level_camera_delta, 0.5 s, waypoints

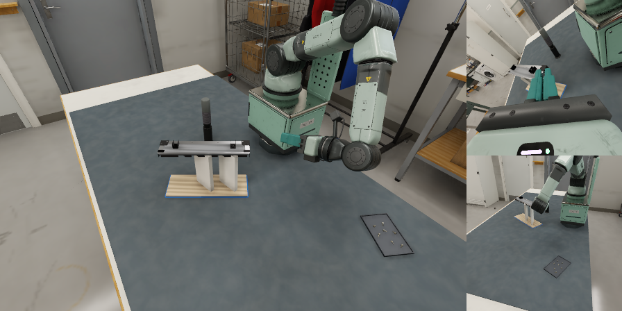R 164 459 626, -68 25 69, 72 40 56, 6. Camera 1482, 0 65 76, 100 0 0

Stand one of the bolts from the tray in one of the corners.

R420500550544453510494
